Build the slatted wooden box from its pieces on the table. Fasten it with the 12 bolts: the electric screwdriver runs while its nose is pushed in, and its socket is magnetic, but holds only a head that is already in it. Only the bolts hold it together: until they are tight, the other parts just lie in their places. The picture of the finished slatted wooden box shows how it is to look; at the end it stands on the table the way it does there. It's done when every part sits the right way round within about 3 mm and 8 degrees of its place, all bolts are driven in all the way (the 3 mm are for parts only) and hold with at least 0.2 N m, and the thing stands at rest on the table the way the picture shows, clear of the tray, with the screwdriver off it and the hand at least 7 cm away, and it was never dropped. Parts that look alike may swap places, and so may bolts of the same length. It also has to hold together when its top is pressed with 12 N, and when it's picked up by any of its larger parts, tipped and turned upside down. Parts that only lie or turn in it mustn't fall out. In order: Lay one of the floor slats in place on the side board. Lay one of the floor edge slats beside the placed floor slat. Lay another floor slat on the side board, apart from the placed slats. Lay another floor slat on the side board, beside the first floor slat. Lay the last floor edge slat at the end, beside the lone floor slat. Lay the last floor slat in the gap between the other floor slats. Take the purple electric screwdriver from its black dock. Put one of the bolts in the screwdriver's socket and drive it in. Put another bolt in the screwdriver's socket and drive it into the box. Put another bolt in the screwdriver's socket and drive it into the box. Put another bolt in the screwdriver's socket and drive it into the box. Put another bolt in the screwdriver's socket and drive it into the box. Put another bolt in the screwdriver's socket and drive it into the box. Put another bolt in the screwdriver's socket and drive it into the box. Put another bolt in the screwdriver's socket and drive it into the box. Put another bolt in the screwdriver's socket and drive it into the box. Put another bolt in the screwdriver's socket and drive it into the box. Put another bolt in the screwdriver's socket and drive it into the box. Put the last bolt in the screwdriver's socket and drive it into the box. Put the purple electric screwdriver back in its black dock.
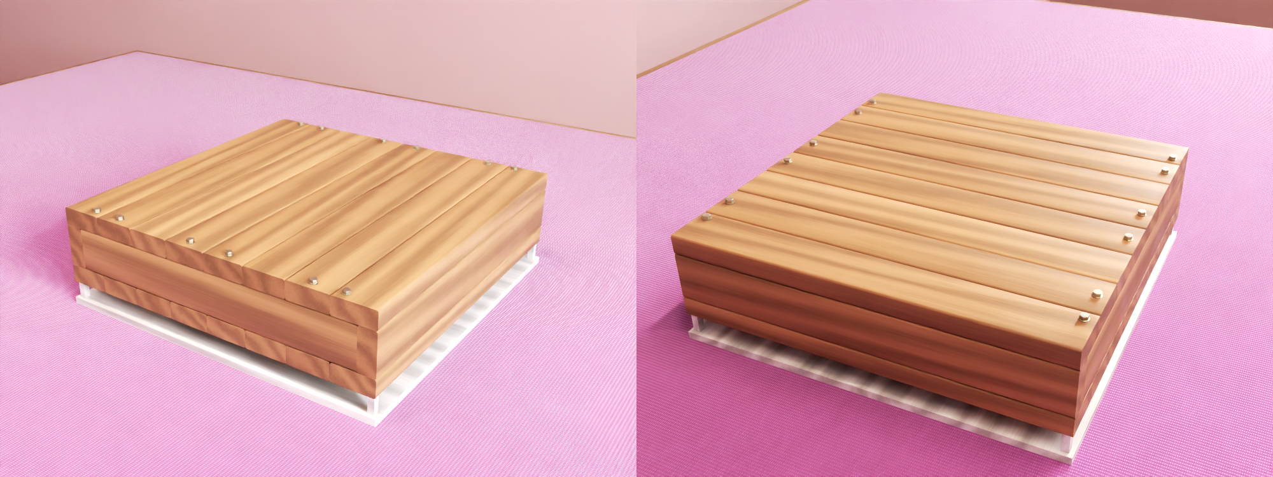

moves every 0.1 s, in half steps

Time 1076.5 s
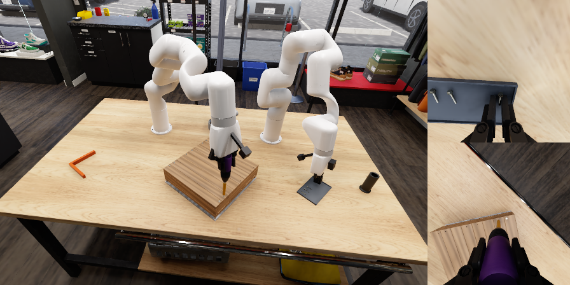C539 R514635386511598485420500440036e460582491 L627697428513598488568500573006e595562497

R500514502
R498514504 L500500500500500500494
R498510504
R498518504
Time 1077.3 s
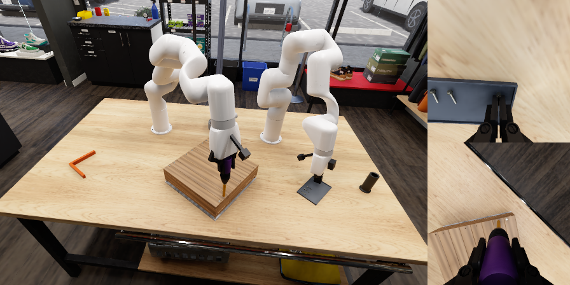C539 R514637386511598484420499440036e460581492 L627697428513598488568500573002e595562497

hold
hold
hold
hold
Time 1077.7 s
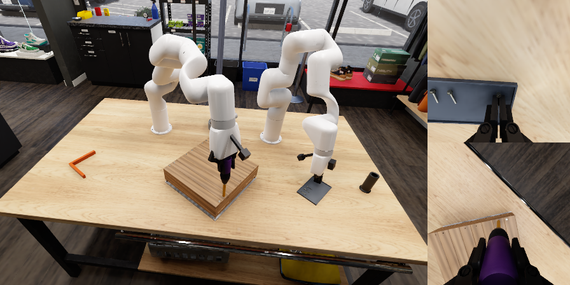C539 R514637386511598484420499440036e460581492 L627697428513598488568500573002e595562497

hold
hold
hold
hold
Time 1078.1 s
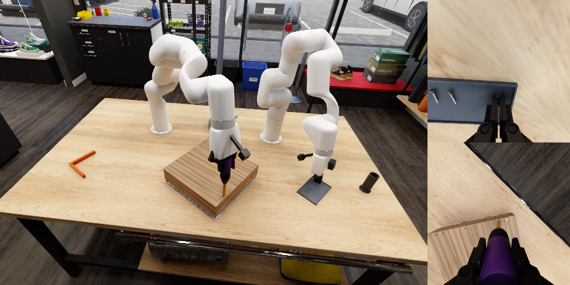C539 R514637386511598484420499440036e460581492 L627697428513598488568500573002e595562497

hold
hold
hold
hold
